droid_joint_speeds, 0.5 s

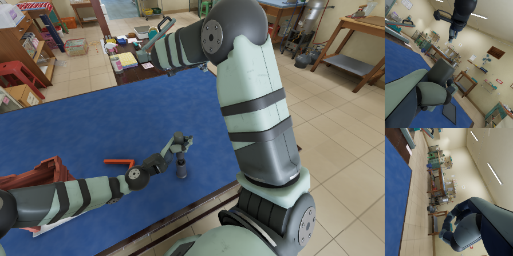R joints 146 9 1 88 67 -2 -1, 524 -498 1081, -15 -60 -78, 59 -69 42, 0, tips 15 33 90, 17 41 91, 5 37 57, -8 35 50. L joints 102 -7 42 99 -52 12 5, 328 -257 974, -62 -79 3, -79 62 -2, 0, tips 29 -55 86, 17 -33 55, 5 -32 55, -8 -29 51. Torso joints 648. Base. Head -41 48. Camera 114 -54 1380, 50 -44 -75, -66 -75 0

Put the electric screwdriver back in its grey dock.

[0.00, 0.00, 0.00, 0.00, 0.00, 0.00, 0.00, 1.00, 0.000, 0.000, 0.000, 0.000, 0.000, 0.000, 0.000, 0.000, 0.000, 0.000, 0.000, 0.000, -0.05, -0.02, -0.02, -0.04, -0.02, -0.01, -0.02, 1.00, 0.000, 0.000, 0.000, 0.000, 0.000, 0.000, 0.000, 0.000, 0.000, 0.001, -0.002, 0.003, 0.000, 0.000, 0.000, 0.000, 0.00, 0.00]
